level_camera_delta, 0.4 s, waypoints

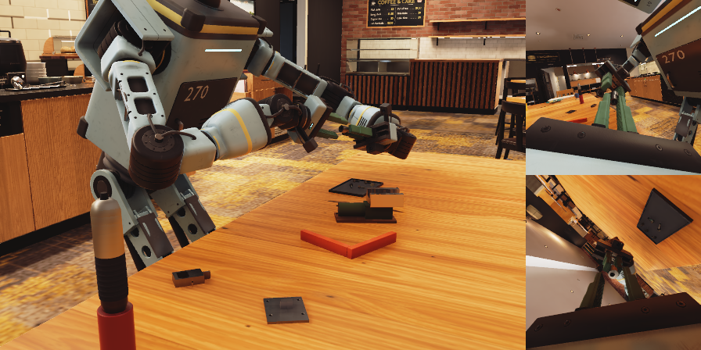R 185 194 1283, 78 27 57, -48 84 27, 34. L 219 204 1308, -78 -27 -57, -63 37 68, 13. Base. Camera 369, 0 24 97, 100 1 0

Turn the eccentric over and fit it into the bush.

R506501503 L499500500500500500488 B500500500
